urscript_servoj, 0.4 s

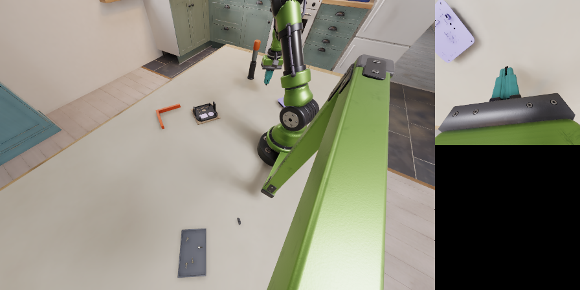R joints 19 33 -50 106 13 64 -44, 215 -345 854, 0 -1 -100, 83 56 0, 2. Camera 21 439 1297, 33 -49 -81, -83 -56 0
servoj([0.3260, 0.5673, -0.8792, 1.8580, 0.2228, 1.1240, -0.7688])
rq_move(248)

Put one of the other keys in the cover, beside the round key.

servoj([-0.0700, 0.5146, -1.0387, 1.9726, 0.2345, 1.1275, -0.2364])
rq_move(255)
